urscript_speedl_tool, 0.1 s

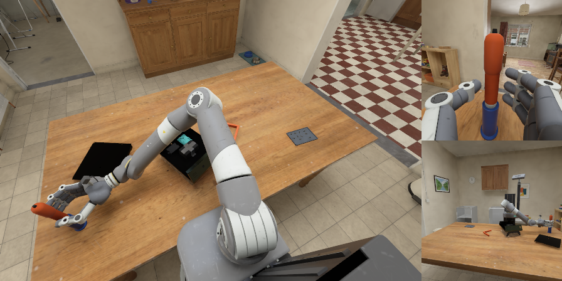R -530 641 175, -76 2 -65, -65 0 76, 46, tips 0 -34 174, 30 35 177, 0 36 177, -30 36 177. Base. Camera 782, 0 79 62, 100 0 0

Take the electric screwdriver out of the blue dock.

speedl(in_tool([0.000, 0.000, 0.000, 0.00, 0.00, 0.00]), a=5)
rq_move(162)
set_thumb([0.000, 0.000, 0.000])
set_index([0.000, 0.000, 0.000])
set_middle([0.000, 0.000, 0.000])
set_ring([0.000, 0.000, 0.000])
set_base([0.000, 0.000, 0.00])
